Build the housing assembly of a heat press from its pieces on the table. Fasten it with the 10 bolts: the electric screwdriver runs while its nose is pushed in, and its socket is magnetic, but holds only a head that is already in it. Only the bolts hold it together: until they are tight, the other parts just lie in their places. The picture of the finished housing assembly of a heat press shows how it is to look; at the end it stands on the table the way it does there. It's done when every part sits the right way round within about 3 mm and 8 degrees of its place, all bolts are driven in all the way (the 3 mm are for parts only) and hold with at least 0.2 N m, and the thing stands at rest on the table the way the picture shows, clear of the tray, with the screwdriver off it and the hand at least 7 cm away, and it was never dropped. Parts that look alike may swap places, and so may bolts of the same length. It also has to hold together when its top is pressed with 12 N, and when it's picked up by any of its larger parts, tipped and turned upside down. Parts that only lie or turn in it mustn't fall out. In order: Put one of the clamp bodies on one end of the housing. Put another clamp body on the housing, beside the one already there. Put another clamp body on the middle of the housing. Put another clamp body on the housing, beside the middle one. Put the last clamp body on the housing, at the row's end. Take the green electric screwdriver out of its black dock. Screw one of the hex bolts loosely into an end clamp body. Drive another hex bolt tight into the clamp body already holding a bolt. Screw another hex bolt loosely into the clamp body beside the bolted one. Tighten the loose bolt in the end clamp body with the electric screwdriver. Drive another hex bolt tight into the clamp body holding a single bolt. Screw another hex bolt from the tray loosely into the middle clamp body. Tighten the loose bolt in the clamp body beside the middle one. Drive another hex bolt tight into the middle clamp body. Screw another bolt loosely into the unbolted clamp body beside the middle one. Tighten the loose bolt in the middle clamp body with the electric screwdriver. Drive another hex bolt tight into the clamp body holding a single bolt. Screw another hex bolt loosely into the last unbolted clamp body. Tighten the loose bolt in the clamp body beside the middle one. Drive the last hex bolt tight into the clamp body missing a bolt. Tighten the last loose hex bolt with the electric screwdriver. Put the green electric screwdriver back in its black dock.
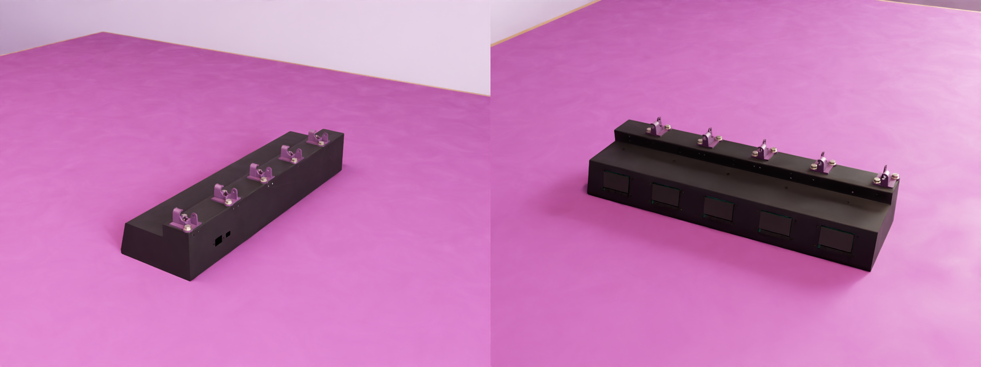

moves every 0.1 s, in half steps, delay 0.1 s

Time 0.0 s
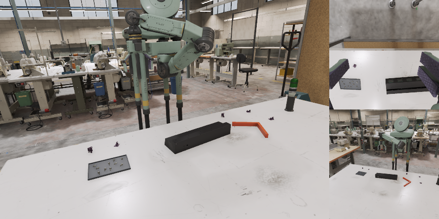C520 R465530491500600500592500539120e550497496

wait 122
R501498496500500500460
R512488482500498500460
R524482465500490500460
R539488445496472501460
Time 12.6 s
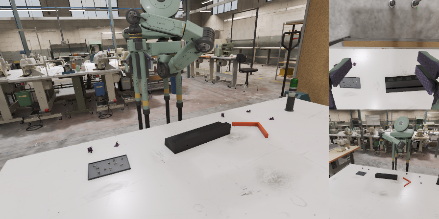C520 R466528489500600500591500541108e551497496

R556498430494456501460
R569506427494454501460
R577510426494456503460
R582516431492462503460
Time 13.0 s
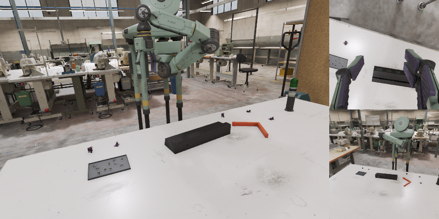C520 R479528474500600497575503566071e559499501

R585518441492468501460
R588518448494470501463
R591520452494472503500
R590520460494476503500
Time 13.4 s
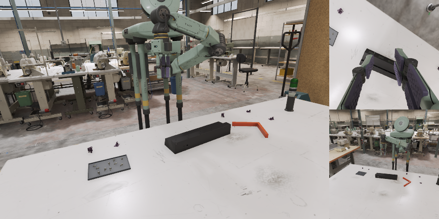C520 R499532461499600492556507583034e569504509

R594522466494478501500
R593524474496480501500e536502560
R598526481496482501500e535492570
R597522488496484501500
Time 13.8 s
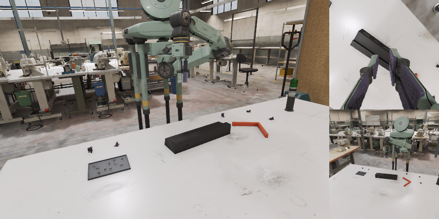C520 R519537454498599489541511590020e578509520

R600524491496484501500
R600528497498486500500
R599528505498490500500e522508564
R602528513498490498500e520496574
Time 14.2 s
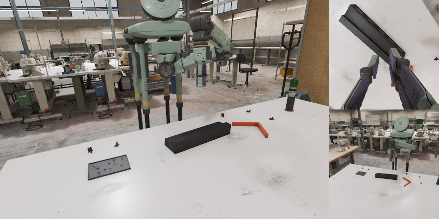C520 R541543453499599487531513594020e585513532

R601526519498490498500
R598530522500492500500
R594532524500494500500
R595532530500494500500
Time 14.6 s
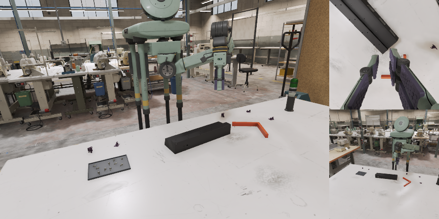C520 R563550457499599486525514596020e590516546

R589530535502494498500
R586530539502494498500
R582532544502496500500
R581532548504498498500
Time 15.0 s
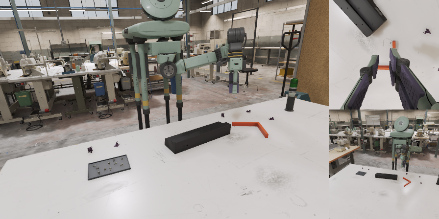C520 R583556466500599486521513597020e592522558

R579532552504498498500
R578532557504498499500
R579534563506500499500
R575534565506502499500
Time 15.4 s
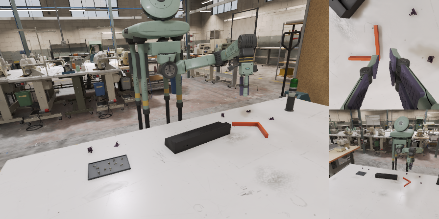C520 R601564478500599489520510597020e593527570

R571534570506502499500
R565534570508502499500e490494548
R561534569510502499500e487480544
R558534573510504499500
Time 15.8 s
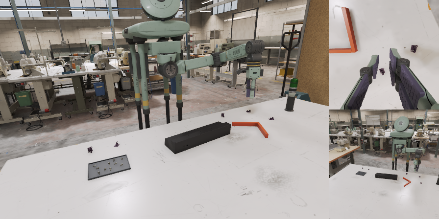C520 R616571493501600495522505597020e591530580

R554536572508504501500
R544534563
R535528550502502500500
R523526535
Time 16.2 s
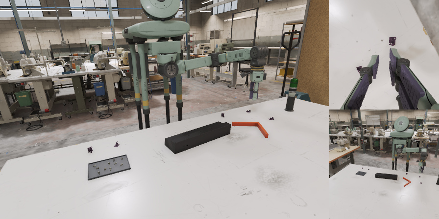C520 R627579507500600499524501597020e589530588

R515520522
R505510509
R500504502502500500500
R500500500
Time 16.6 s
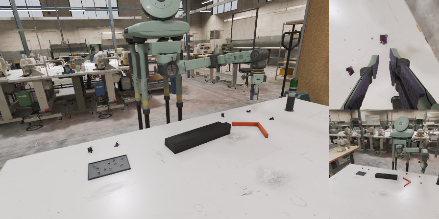C520 R629582512500600499525501597020e588533592

hold
hold
hold
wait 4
R490514501
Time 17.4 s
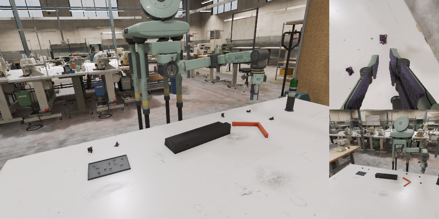C520 R629582512500600500525500597020e588532591

R478532503500502500500
R476548503
R480556503
R488552502
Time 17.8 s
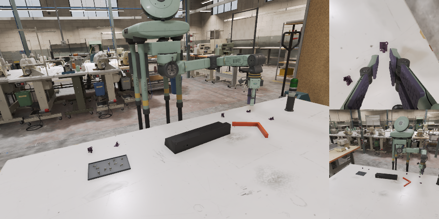C520 R625590512500600500525500597020e588535594

R496540501
R498526500
R498516500
R500510500
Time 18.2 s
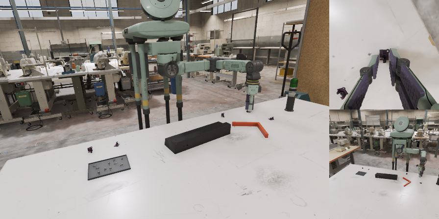C520 R624598512500600500525500597020e587540595

R502506500
R502504500
hold
hold
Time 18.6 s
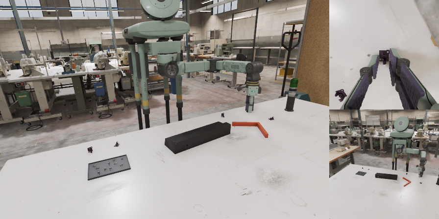C520 R624599512500600500525500597020e587541595

R500500500500502500486
hold
hold
hold
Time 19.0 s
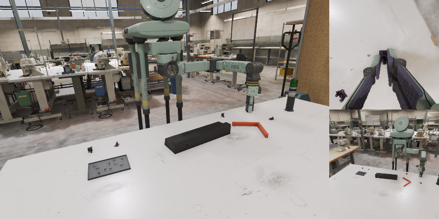C520 R624599512500600500526500596008e587541595

hold
hold
R500496500500500500497
R500486500500500500497
R500474500500500500497
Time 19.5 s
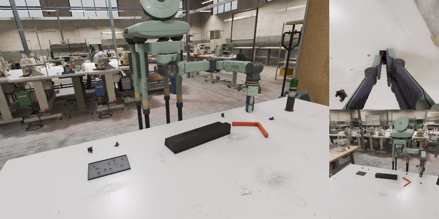C520 R624599512500600500526500596008e587541595

R500462500500500500497
R500458500
R500458500
R500466500
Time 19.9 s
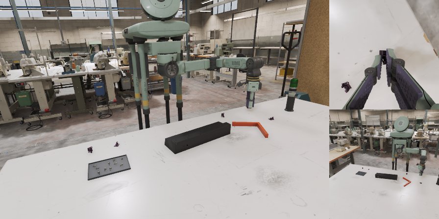C520 R624592512500600500526500596008e587537595

R500482500
hold
R500500500
hold
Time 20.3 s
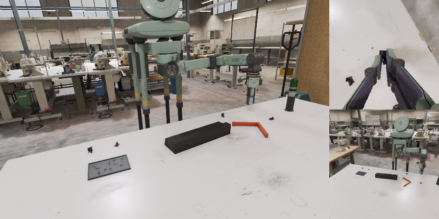C520 R624587512500600500526500596008e587534594

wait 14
R495494495500496500500
R484482484500490500500
R470474470500476500500
R452474454500452500500
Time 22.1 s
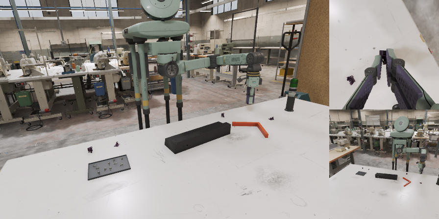C520 R623585511500600500523500597008e587533594

R436476442500432500500
R429478432500424500500
R426482429500422500500
R426486427498422500500
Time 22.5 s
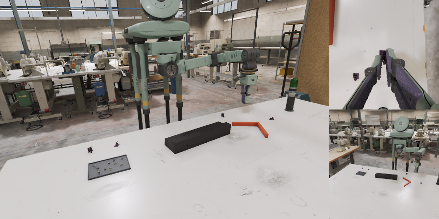C520 R610580499500600500478500597008e590529586

R426488429498422500500
R429492430500422500500
R428494428500424500500
R428494428500422500500
